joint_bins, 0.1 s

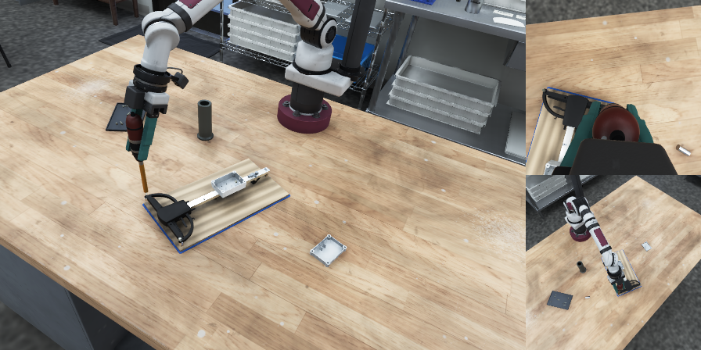R joints 14 46 67 -14 55 -16, 574 -140 930, 34 -8 -94, -22 -98 0, 32. Camera 1030 378 1448, -68 -33 -66, -50 86 8

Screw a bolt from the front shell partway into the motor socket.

128 128 127 127 130 128 0
